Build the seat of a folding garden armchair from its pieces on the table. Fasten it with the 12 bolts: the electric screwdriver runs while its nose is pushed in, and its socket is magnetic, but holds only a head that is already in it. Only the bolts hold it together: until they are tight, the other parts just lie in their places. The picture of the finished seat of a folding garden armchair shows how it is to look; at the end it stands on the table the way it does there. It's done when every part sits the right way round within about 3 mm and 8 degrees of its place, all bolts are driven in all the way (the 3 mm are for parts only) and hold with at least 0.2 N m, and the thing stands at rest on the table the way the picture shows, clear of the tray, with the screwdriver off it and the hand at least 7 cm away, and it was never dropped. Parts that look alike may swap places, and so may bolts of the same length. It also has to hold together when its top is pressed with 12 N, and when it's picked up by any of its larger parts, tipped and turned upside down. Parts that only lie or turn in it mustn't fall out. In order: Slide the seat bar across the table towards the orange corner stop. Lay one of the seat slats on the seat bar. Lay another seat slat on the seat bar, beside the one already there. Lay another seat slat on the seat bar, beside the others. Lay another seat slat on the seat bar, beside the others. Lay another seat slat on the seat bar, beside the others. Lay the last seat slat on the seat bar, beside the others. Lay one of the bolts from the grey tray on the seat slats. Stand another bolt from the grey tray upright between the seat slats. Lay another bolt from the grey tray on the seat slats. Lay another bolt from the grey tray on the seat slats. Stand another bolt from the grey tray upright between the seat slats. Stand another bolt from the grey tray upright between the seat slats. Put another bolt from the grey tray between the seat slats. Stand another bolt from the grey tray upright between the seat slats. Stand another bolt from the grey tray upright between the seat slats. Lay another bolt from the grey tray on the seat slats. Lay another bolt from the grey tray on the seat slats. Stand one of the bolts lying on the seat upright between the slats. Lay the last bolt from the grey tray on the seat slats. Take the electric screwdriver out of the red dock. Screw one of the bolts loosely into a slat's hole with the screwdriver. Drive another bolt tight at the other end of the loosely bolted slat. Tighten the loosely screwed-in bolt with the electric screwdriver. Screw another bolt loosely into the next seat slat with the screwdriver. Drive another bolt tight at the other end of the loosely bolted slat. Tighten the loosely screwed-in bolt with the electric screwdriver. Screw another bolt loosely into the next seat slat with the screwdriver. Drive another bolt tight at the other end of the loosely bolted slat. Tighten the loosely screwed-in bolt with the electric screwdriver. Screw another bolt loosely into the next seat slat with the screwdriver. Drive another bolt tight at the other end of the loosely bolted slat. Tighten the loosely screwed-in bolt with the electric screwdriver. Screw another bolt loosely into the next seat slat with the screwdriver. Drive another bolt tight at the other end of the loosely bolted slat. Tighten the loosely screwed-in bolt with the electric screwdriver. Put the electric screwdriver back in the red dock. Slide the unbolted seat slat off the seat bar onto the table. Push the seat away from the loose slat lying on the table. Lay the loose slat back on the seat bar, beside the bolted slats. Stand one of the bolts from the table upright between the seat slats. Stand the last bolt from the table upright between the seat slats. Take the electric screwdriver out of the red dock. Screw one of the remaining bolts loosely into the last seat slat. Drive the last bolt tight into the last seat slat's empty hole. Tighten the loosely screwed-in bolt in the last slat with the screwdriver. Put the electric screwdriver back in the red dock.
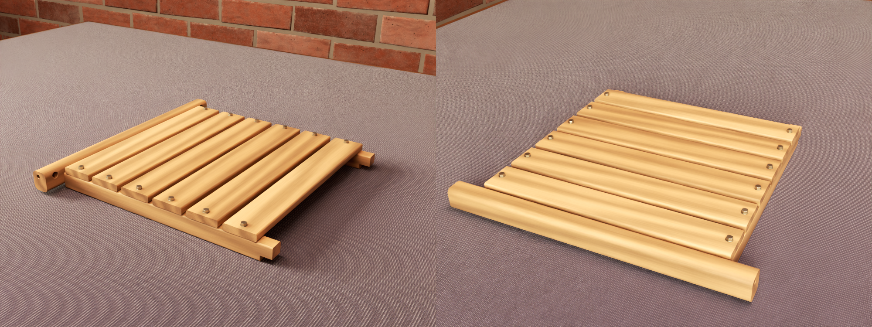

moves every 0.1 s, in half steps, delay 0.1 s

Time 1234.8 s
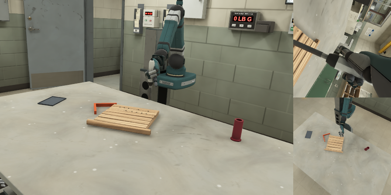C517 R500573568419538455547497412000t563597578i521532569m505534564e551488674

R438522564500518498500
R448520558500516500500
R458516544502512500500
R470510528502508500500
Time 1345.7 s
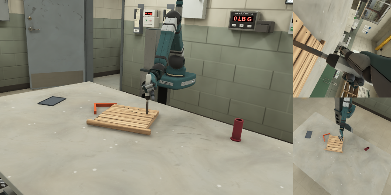C517 R501587556420536452549490413000t564596578i521532568m505534562e546497657

hold
hold
hold
hold
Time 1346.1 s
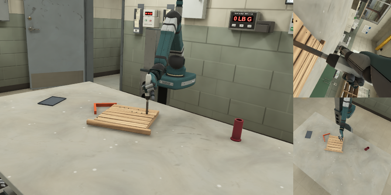C517 R501587556420536452549490413000t564596578i521532568m505534562e546497657

hold
hold
hold
hold
hold
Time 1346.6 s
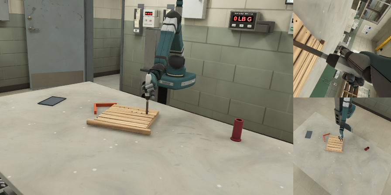C517 R501587556420536452549490413000t564596578i521532568m505534562e546497657

hold
R500500500
R500486498
R500466498
R500454486500498502500
R498456468
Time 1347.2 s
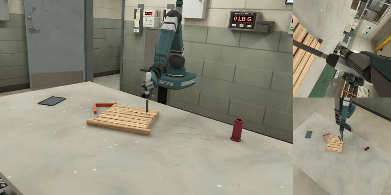C517 R501583556420536451549491413000t564596578i521532568m505534562e547496659

R498472440500496500500
R498486416500496498500
R500492406500494498500
R502494402
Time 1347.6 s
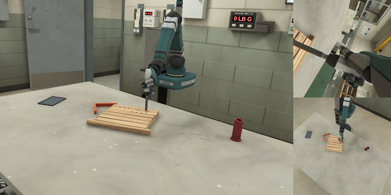C517 R500578542421536450551491414000t564596578i521532568m505534562e547498656

R502494404500494500500
R502496406
R504500418500496498500
R506508434500496498500
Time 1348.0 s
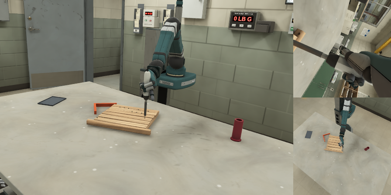C517 R499577523423536447553491416000t564596578i521532568m505534562e545507645

R508512458
R506514482
R504510496
R504508500
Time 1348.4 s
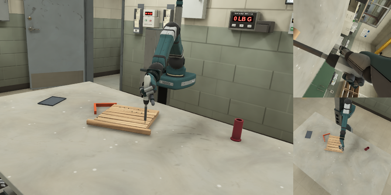C517 R499580515424536447554491416000t564596578i521532568m505534562e544514639

R504506500
R502504502
R502502502
hold
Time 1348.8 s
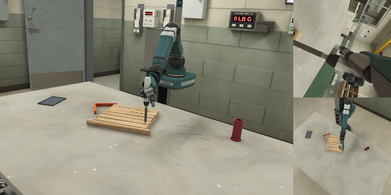C517 R499581516424536446554491417000t564596578i521532568m505534562e544515639

hold
hold
hold
hold
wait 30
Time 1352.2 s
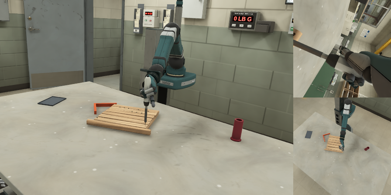C517 R500582516424536446554491417000t564596578i521532568m505534562e544515639

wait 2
R502500502
hold
R502502500
hold
R500502500
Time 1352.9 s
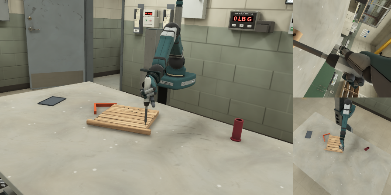C517 R500582516424536446554491417000t564596578i521532568m505534562e544515638

R500502502
hold
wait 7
R502498502
hold
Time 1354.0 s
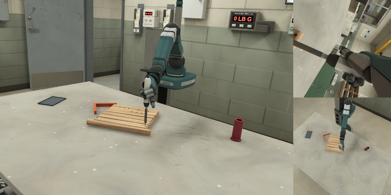C517 R500583516424536446554491417000t564596578i521532568m505534562e544515638

hold
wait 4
R502498498
hold
R502500498
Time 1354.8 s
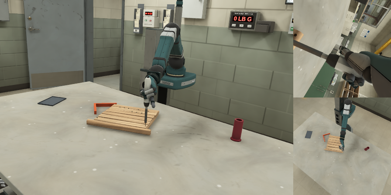C517 R500583516424536446554491417000t564596578i521532568m505534562e544515638

hold
hold
hold
hold
hold
R500498502
hold
R500498502
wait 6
R500500500
R500502500
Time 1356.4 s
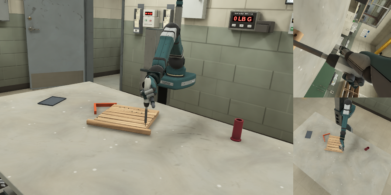C517 R500583516424536446554491417000t564596578i521532568m505534562e544515638

hold
R502500500
R502500500
hold
